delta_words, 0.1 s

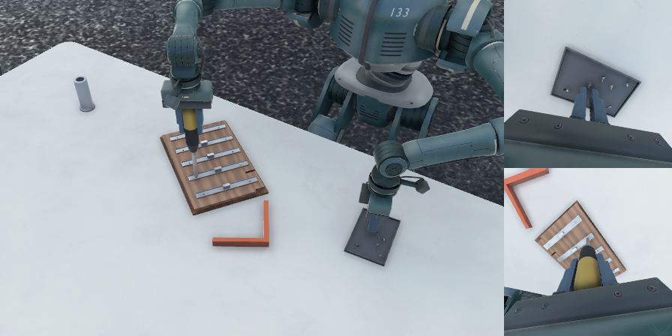R -142 750 940, 1 100 0, -100 1 4, 33. L 293 903 767, 0 100 -1, -27 -1 -96, 8. Base. Camera 1692, 0 68 73, 100 -1 0

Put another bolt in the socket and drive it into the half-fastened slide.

R left 1 up 1 tipaway 0 close 32 L open 1 B500500500
